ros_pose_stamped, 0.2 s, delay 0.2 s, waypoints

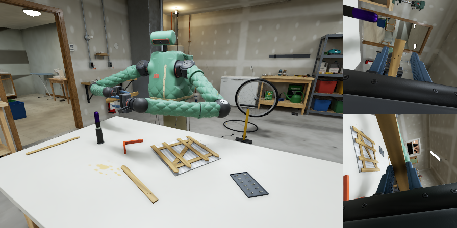R 556 -24 299, 1 100 -1, 0 1 100, 26. L 747 44 301, 0 -100 0, 0 0 100, 46. Base. Camera 1442 838 539, -83 -47 -31, -49 87 0
right_pose: {position: {x: 0.5555, y: -0.0236, z: 0.2994}, orientation: {x: 0.001, y: 0.711, z: 0.703, w: 0.003}}
right_gripper: {position: 0.0257}
left_pose: {position: {x: 0.7467, y: 0.0440, z: 0.3006}, orientation: {x: 0.708, y: -0.003, z: -0.001, w: 0.706}}
left_gripper: {position: 0.0457}
base: {forward: 0.0000, left: 0.0000, turn_left: 0.000}

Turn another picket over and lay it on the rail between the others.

right_pose: {position: {x: 0.5514, y: -0.0121, z: 0.2994}, orientation: {x: 0.000, y: 0.709, z: 0.705, w: 0.002}}
right_gripper: {position: 0.0000}
left_pose: {position: {x: 0.7475, y: 0.0440, z: 0.3006}, orientation: {x: 0.707, y: -0.002, z: -0.002, w: 0.707}}
base: {forward: -0.0008, left: 0.0001, turn_left: 0.000}
